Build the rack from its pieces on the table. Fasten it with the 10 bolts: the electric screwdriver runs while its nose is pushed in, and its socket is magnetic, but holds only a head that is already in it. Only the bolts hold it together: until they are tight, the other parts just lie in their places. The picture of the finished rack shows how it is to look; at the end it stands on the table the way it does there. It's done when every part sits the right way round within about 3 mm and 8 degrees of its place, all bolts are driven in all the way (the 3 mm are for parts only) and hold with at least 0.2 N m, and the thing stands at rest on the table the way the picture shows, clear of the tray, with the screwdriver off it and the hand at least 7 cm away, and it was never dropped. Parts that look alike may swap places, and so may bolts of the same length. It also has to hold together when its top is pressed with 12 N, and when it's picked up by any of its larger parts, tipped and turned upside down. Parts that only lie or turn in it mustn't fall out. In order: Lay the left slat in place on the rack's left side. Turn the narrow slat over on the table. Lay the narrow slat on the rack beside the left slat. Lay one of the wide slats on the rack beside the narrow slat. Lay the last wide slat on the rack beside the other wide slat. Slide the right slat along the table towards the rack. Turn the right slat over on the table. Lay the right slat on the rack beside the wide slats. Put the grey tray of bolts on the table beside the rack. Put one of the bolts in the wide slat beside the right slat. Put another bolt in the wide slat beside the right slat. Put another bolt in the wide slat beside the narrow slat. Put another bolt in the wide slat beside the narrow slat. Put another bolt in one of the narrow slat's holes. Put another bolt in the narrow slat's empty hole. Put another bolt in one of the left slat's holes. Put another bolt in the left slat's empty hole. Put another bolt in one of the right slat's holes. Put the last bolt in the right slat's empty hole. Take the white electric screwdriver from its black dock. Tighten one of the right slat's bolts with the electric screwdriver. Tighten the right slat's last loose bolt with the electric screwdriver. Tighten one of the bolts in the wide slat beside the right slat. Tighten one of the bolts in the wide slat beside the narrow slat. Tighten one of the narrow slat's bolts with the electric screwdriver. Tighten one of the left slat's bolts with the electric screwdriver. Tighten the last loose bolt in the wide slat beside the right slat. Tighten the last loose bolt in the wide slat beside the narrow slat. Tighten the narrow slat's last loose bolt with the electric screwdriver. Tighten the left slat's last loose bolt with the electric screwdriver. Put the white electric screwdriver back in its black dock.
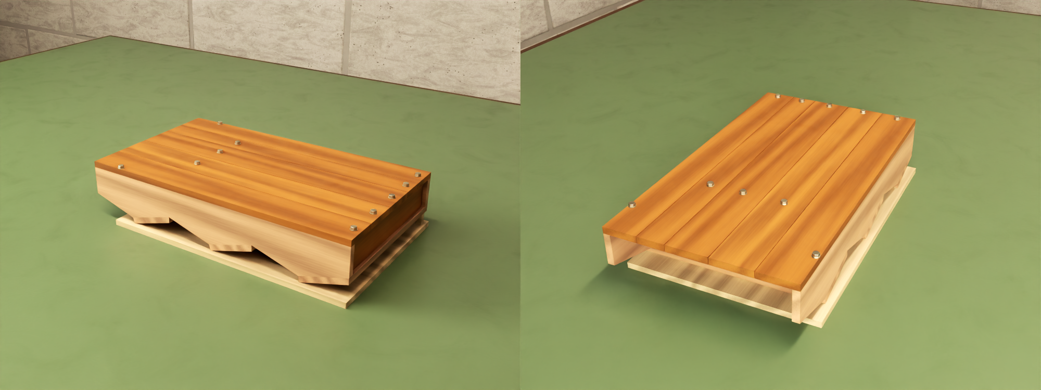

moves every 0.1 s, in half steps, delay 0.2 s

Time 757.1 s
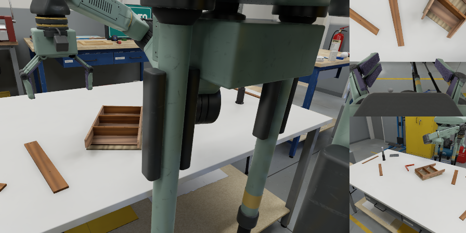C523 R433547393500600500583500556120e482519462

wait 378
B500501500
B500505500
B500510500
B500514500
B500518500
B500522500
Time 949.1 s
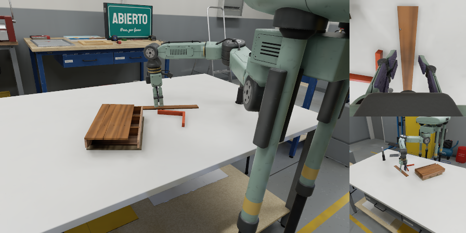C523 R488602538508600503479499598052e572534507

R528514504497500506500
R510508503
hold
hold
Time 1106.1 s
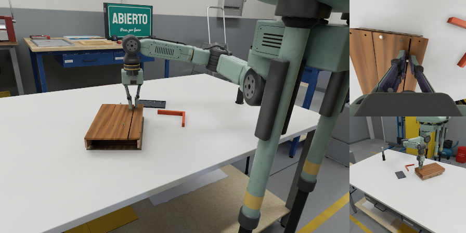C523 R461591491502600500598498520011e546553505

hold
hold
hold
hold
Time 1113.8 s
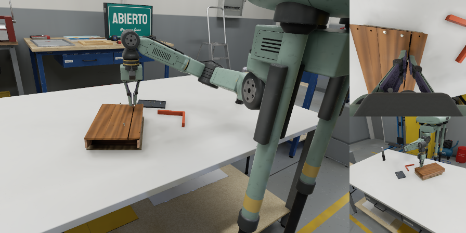C523 R460584487502600501598498520005e541552503

R471500399498500502500e465426485
R469502397
R468506403498500502500e448486475
R471504417
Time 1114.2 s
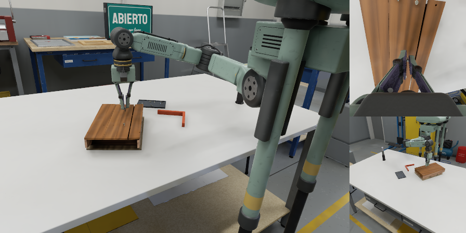C523 R454583467501600501598498520005e533539501

R481510440498500502500
R489516467
R497520490
R500512498
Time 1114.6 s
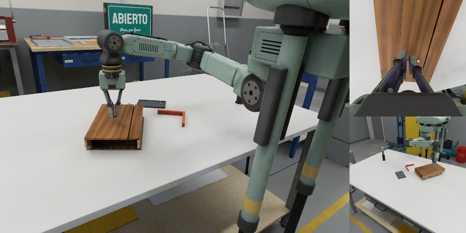C523 R449585452500600500598500520005e525539497

hold
hold
hold
hold
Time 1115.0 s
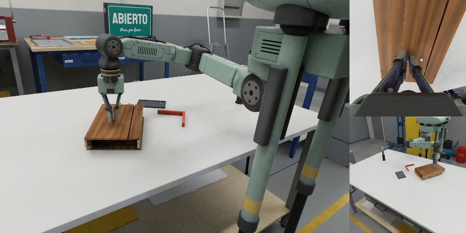C523 R449587451500600500598500520005e525540497

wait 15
R500502498
R500504498500500498500
R500506498
R500504500
hold
R500502500
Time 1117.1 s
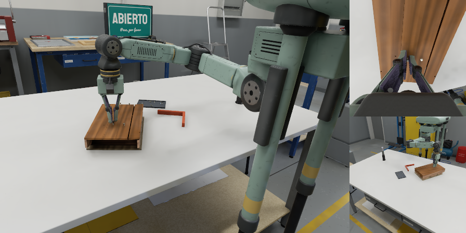C523 R449588451501600500598499520005e525540497

R500504500
hold
R500502500
R500502500
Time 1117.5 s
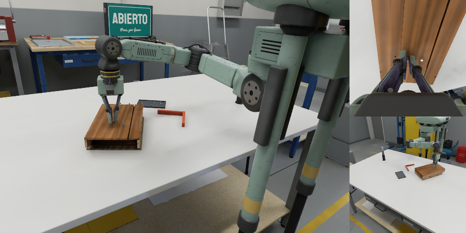C523 R449588451501600500598499520005e525541497

R500504500
R500504500
R502504502
hold
